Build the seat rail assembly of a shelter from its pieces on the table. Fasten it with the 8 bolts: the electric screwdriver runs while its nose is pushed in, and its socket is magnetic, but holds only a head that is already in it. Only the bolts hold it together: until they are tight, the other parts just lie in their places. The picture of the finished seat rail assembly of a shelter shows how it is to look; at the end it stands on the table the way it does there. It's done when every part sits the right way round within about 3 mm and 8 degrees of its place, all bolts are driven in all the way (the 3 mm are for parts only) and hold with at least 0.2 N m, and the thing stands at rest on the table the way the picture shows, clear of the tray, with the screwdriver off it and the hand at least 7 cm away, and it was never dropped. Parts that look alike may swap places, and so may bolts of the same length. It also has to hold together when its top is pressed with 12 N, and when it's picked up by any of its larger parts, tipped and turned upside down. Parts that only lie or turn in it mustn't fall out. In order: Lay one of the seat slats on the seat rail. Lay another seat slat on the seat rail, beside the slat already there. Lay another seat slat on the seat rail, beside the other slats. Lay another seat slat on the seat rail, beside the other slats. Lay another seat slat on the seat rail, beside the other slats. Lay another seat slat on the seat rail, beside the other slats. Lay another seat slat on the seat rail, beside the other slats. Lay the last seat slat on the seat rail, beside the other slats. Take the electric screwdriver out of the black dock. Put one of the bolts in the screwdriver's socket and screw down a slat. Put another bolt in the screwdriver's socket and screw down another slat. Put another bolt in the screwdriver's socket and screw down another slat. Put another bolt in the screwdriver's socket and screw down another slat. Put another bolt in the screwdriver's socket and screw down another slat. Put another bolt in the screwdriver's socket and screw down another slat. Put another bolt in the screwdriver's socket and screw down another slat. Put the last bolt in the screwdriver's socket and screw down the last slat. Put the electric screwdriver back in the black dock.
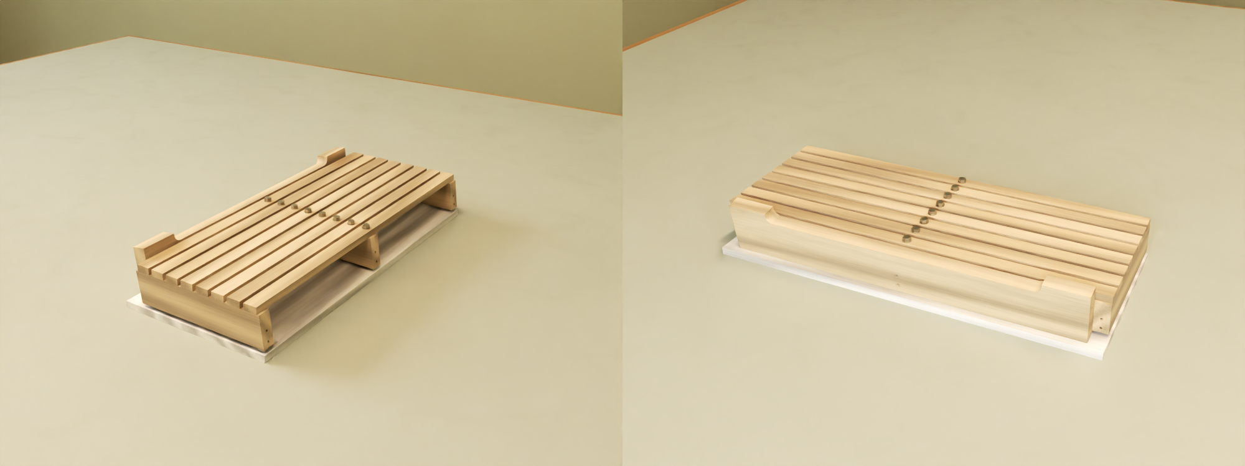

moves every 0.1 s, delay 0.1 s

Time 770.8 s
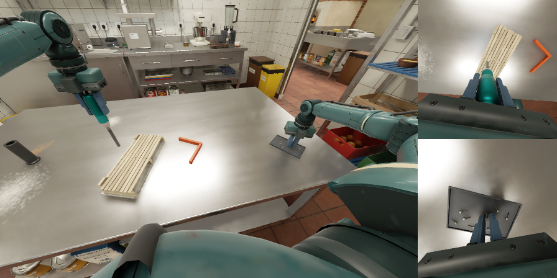C542 R602625373501600500596499473010e611548302 L409562349500600499600500509035e402524276 E479542

R500503500
R500503500
R500502500
R500503500
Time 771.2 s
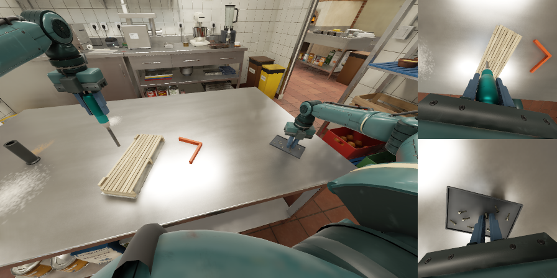C542 R602626373501600500596499473010e611549302 L409562349500600499600500509035e402524276 E479542

R500504500
R500500500
hold
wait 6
R500501500500499500489
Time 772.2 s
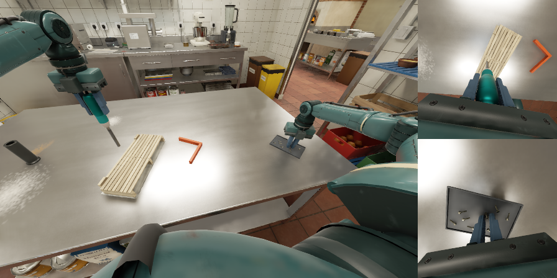C542 R602626373501600500596499473010e611549302 L409562349500600499600500509035e402524276 E479542

hold
R501501499500500500500
hold
hold
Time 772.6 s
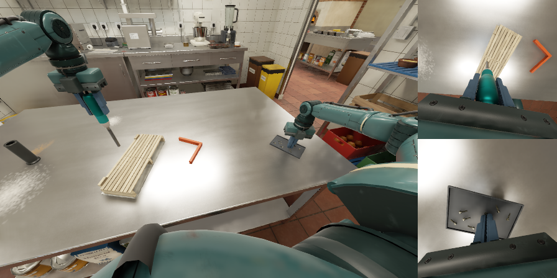C542 R602626373501600500596500474002e611549302 L409562349500600499600500509035e402524276 E479542

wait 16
R500499500 L502499500
R500495500 L507499500
R499489500 L515499500
R497482500500502501500 L525499500
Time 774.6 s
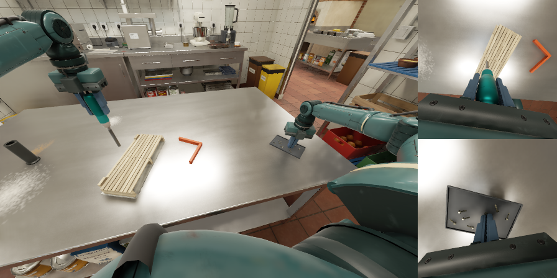C542 R602625373501600500596499474002e611549301 L410562349500600499600500509035e402524276 E479542

R492478499500508503500 L534499500
R482478497499516505500 L541499501
R471482495497525508500 L546499502
R460489493495535511500 L548500502
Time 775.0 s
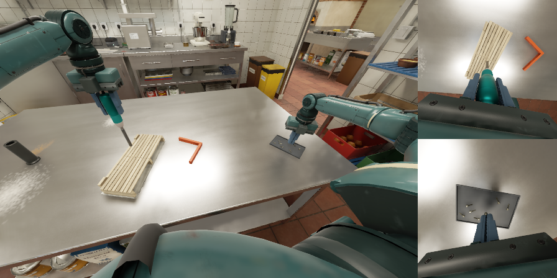C542 R598617372497600500593503462002e612546300 L424562349500600499600500509035e405524278 E479542

R453495491493541513500 L547500501e520497509
R449498491491544513500 L541500501
R448499491488544513500 L532499501
R447500491485544514500 L522499500
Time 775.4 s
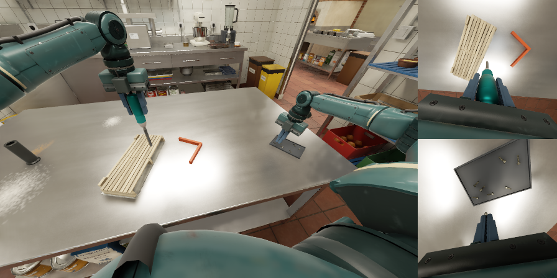C542 R579614369479598498556510418002e612547300 L443562349500600499600500509035e414524283 E479542

R447500491483543514500 L513498500
R447498491481542513500e496501505 L506498500
R447498491479542512500
R448497492477541512500
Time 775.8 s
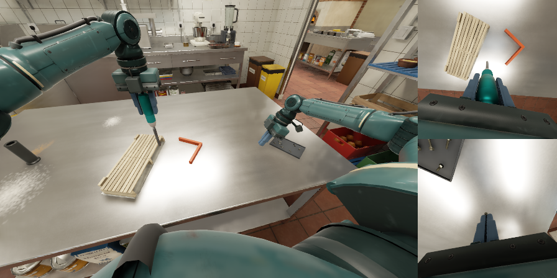C542 R557614365458591494496492400002e611548301 L450562350500600499600500509035e418524284 E479542

R449497492474539512500
R450496493472537512500
R450495493471536512500
R449496492469535512500
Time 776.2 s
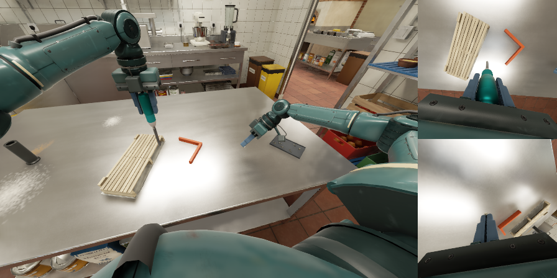C542 R535612362440579492449454427002e608550305 L450562350500600499600500509035e418524284 E479542

R448496492467533512500e487506512
R448497492465531511500
R449496492464529511500
R449496491462527511500
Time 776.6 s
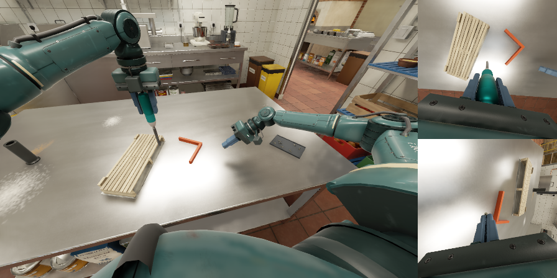C542 R513610359423564491438423487002e602553309 L450562350500600499600500509035e418524284 E479542

R450495492461525511500
R450495492459523511500e479521509
R451494492458521510500e478532504
R450494492458518510500e475540500
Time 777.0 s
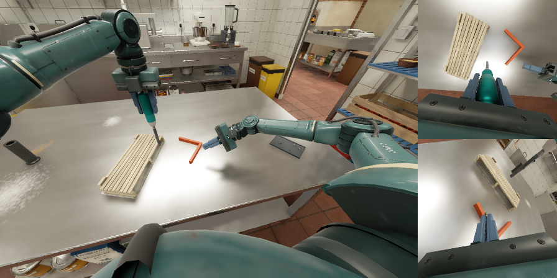C542 R491609356411545491457427553002e594560314 L450562350500600499600500509035e418524284 E479542

R451494493458516510500e472542497
R453494493458514510500e470539496
R457495493463511509500e470533495
R463496493472508507500
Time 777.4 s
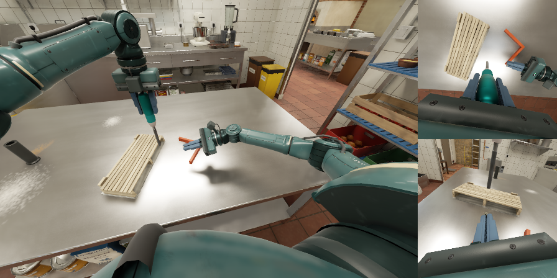C542 R470606352404525491483470594002e582577314 L450562350500600499600500509035e418524284 E479542

R469496495481505505500
R476497497490502502500
R483497498
R490498499
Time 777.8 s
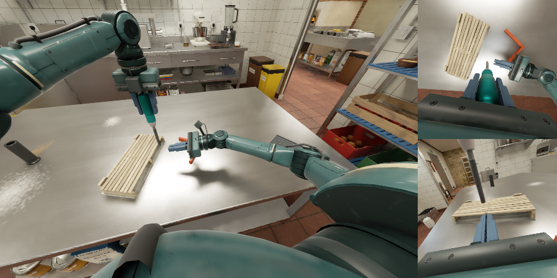C542 R457605350401515492492500600002e572583314 L450562350500600499600500509035e418524284 E479542

R494499500
hold
hold
hold
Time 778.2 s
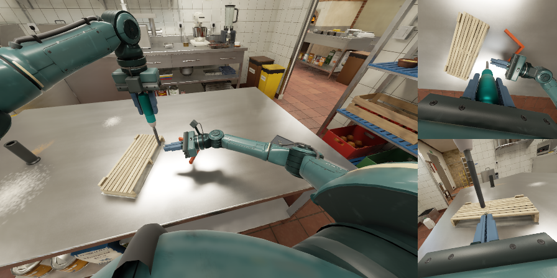C542 R454605350402515492492500600002e570583315 L450562350500600499600500509035e418524284 E479542

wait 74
R499500499
R496500499
R493499498
R493497498
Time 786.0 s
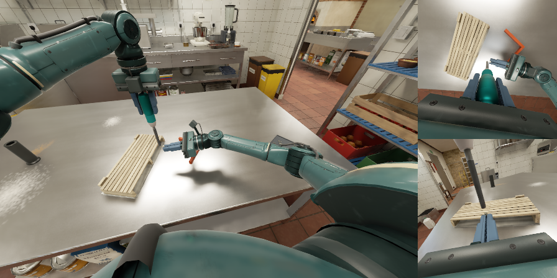C542 R452605350402515492492500600002e569583315 L450562350500600499600500509035e417524284 E479542

R494496497
R495497498
R496497499
hold
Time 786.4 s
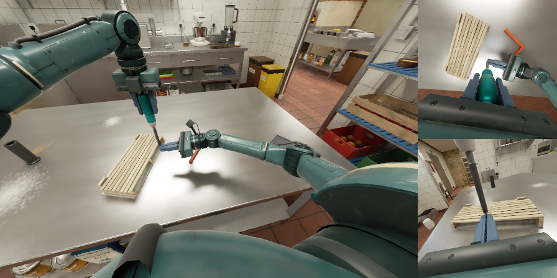C542 R450603349402515492492500600002e568583316 L450562350500600499600500509035e418524284 E479542

R499498499
hold
R500499499
R501499499
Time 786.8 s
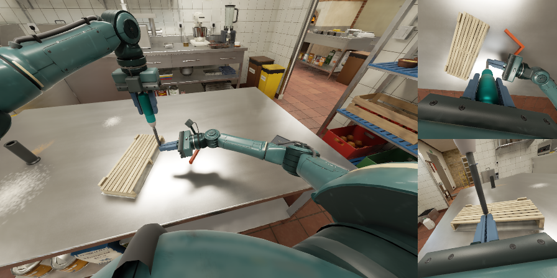C542 R450603349402516492492500600002e568583316 L450562350500600499600500509035e418524284 E479542

R502499499
R502499500
R502499501
R501499502
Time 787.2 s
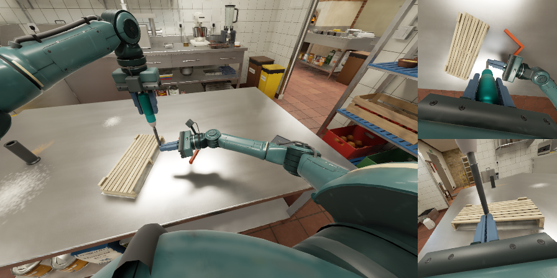C542 R450603348402516492492500600002e568582316 L450562350501600499600500509035e418524284 E479542

R500499503
R499499502
R498499501
R498499499
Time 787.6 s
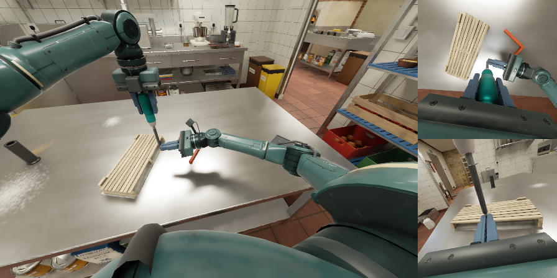C542 R450603349402516492492500600002e568582316 L450562350500600499600500509035e417524284 E479542

hold
R500499498500500501500
R500499498 L501500500500502500500
R501499498 L501500500500507500500
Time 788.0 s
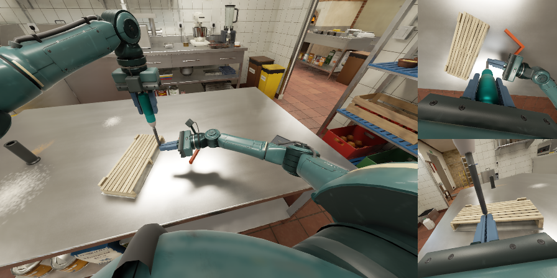C542 R450603349401515492492500600002e568583316 L450562350500600499600500509035e418524284 E479542

L501500500500515499500
R501499500 L500500500501525499500
L500500500501534500500e498499499
R500499501 L499500501501537500500
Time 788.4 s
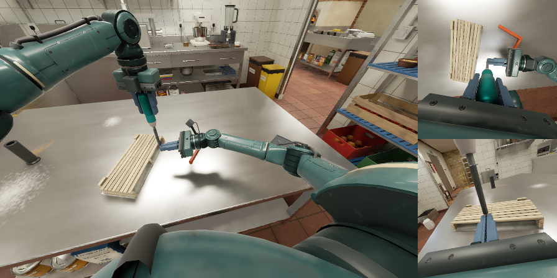C542 R450603349401515492492500600001e568583316 L450562350500600499598499481035e418524284 E479542

L499500501500529500500
R499499501 L499500500500503500500
L500499500500479501500
R499499500 L501499499500466501500e500497499
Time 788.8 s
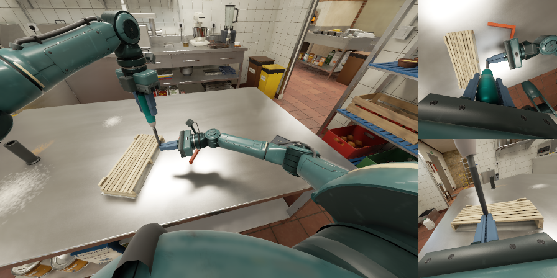C542 R450602349401515492492500600001e568583316 L450562350500600499591499459035e418524284 E479542

R499499499 L501499499500463500500
R500499498 L500499499500462500500
L500500500500462499500
L501500501500462499500e500498499
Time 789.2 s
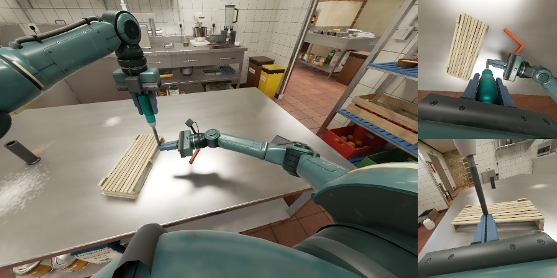C542 R450602349401515492492500600001e568583316 L450562349500600499599500512035e418524284 E479542

R501499500 L501500501501462500500
R502499500 L501499500501464500500
L500500500501474500500
R500500501 L499500500501497500500
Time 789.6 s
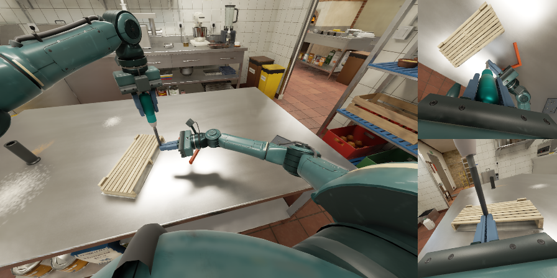C542 R450602349401515492492500600001e568583316 L450562349501600499580500561035e418523284 E479542

L499500501501518500500
R499499500 L500499501500530500500
L500499500500532500500
L501499500500531500500e499498499
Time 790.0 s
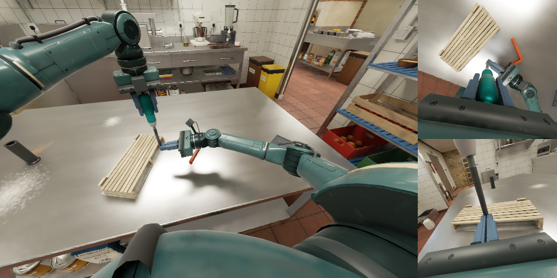C542 R450602349401515492492500600002e568583316 L450562350501600499593500538035e418524284 E479542

L500500500500526500500
L500500500500515500500
hold
hold
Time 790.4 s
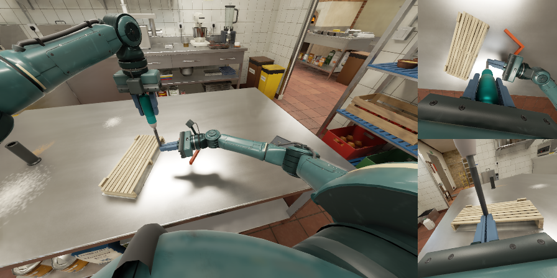C542 R450603349401515492492500600001e568583315 L450563350500600499600500508035e418524284 E479542

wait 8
R501501500
R501502500
hold
R500502499
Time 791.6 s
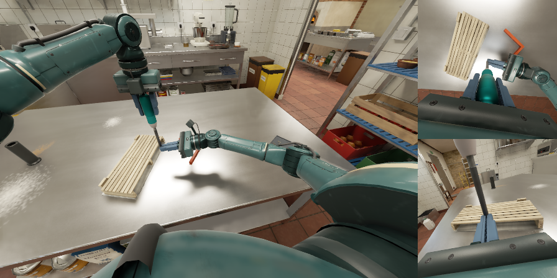C542 R450603349401515492492500600002e568584315 L450563350501600499600499509035e417525284 E479542

hold
hold
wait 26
R500501500500500499514
R500501500500500499512
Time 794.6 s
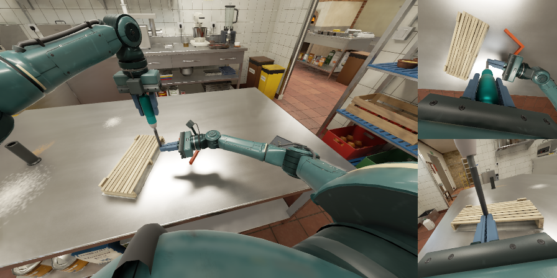C542 R450604349401514492492500600002e568584315 L450564350501600499600499509035e417525284 E479542

hold
hold
hold
R500500499
hold
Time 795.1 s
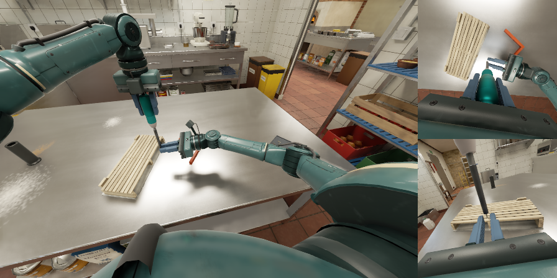C542 R450604349401515492492500600014e568583315 L450563350500600499600500509035e417524284 E479542

hold
hold
L498499499
L494499499
R501501500 L486500499
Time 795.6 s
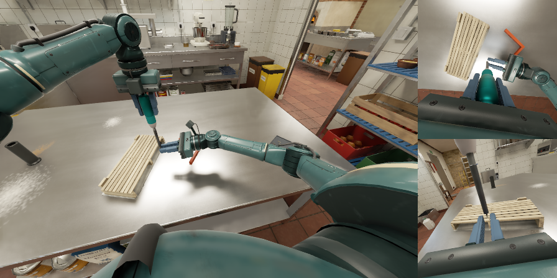C542 R450604348401515492492500600014e568584315 L449563350500600499600500509035e417525284 E479542

R502501500 L478502500
R501502502500500499500 L467504500
R497501503500500497486 L459505500
R485502505501500492500 L453505500501500500500
